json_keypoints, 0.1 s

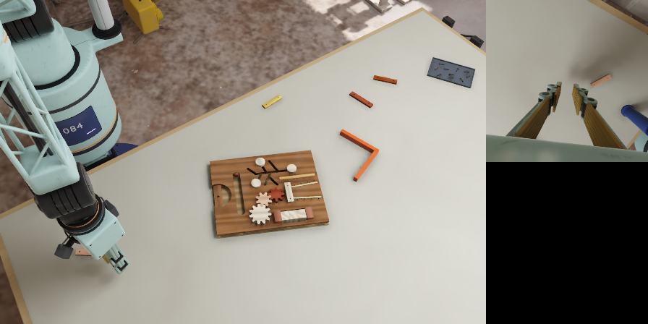R 592 -76 85, 2 0 -100, -95 -30 -2, 32. Base. Camera 1094 -7 1103, -47 29 -83, 54 84 -1
{"arm": {"points": [590.0, -76.1, 204.5, 617.1, -68.5, 85.0, 567.5, -84.0, 84.1]}, "base": [0.0, 0.0, 0.000]}

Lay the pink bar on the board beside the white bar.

{"arm": {"points": [571.0, -85.9, 198.3, 599.0, -82.9, 78.8, 547.6, -89.9, 77.9]}, "base": [-0.1, -0.1, 0.000]}
